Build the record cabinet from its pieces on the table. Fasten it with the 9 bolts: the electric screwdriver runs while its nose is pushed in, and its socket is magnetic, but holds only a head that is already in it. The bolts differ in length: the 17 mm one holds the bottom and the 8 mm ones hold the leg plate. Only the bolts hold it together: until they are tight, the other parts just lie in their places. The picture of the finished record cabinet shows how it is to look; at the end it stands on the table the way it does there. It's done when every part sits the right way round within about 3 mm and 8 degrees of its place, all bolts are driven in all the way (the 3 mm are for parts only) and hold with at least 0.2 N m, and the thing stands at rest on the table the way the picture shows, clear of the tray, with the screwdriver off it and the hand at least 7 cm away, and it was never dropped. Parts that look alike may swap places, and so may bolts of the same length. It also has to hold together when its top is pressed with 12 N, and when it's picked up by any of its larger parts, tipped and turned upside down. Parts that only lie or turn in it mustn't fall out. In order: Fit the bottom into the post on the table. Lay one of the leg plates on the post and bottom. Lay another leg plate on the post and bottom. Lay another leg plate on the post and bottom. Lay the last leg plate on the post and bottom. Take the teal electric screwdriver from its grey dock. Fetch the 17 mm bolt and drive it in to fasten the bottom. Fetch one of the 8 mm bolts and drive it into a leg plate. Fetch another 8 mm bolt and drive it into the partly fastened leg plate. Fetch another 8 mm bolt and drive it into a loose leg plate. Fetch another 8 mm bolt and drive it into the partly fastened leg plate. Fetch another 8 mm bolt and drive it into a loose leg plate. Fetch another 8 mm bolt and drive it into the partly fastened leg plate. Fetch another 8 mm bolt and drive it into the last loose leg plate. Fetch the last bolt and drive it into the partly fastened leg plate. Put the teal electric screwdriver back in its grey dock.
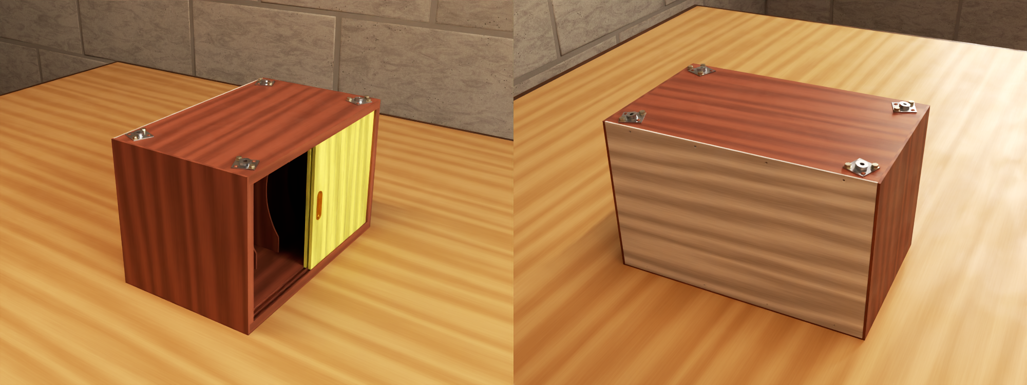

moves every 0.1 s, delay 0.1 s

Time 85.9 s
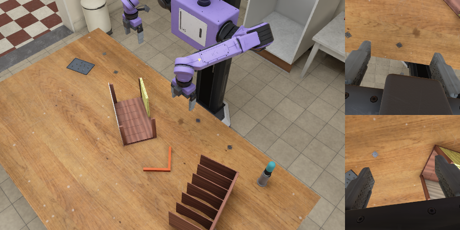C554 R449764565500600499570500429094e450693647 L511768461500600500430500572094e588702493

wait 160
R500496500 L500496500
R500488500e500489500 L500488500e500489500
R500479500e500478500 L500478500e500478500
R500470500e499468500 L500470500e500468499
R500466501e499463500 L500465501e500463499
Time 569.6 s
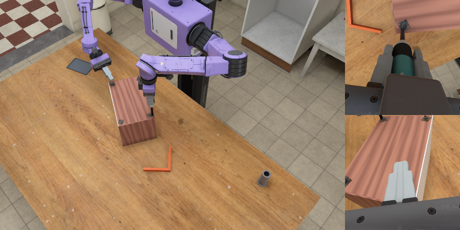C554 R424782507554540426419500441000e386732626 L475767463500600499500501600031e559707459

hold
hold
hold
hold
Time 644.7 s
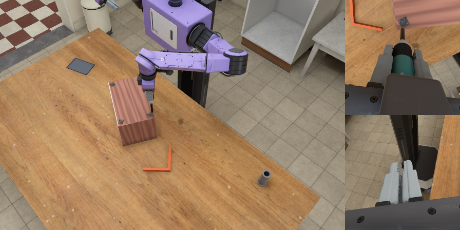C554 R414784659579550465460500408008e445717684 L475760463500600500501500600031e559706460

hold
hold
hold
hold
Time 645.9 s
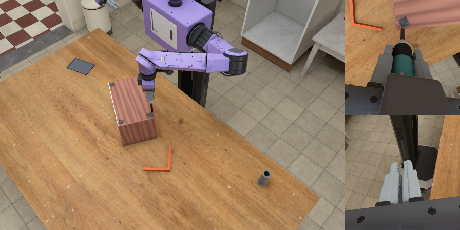C554 R414784659579550465460500408008e445717684 L475760463500600500501500600031e559706460

hold
hold
hold
hold
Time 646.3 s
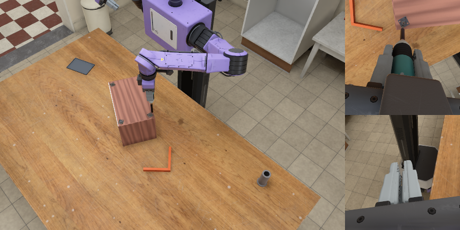C554 R414784659579550465460500408008e445717684 L475760463500600500501500600031e559706460

hold
hold
hold
hold
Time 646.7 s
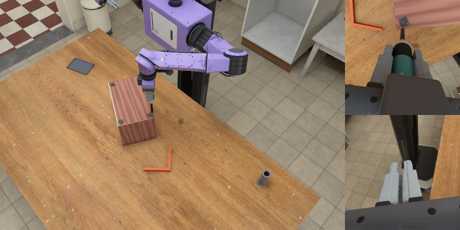C554 R414784659579550465460500408008e445717684 L475760463500600500501500600031e559706460

hold
hold
hold
hold
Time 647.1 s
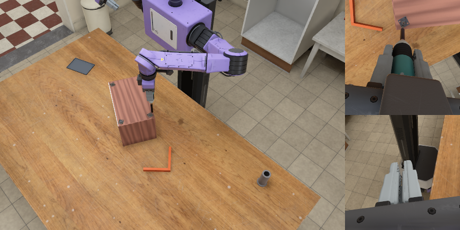C554 R414784659579550465460500408008e445717684 L475760463500600500501500600031e559706460

hold
hold
hold
hold
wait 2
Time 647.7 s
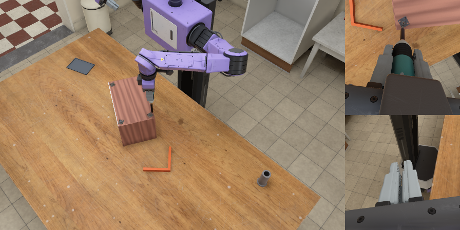C554 R414784659579550465460500408008e445717684 L475760463500600500501500600031e559706460

hold
hold
hold
hold
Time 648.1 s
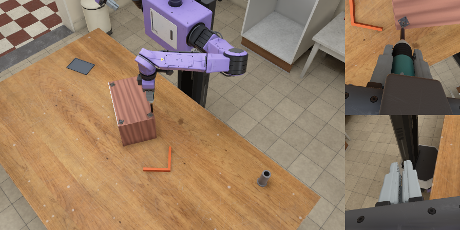C554 R414784659579550465460500408008e445717684 L475760463500600500501500600031e559706460

hold
hold
hold
hold
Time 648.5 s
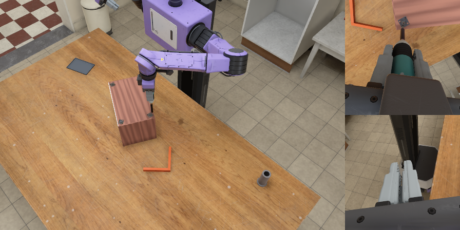C554 R414784659579550465460500408008e445717684 L475760463500600500501500600031e559706460

hold
B495500500
B486500500
B476500498
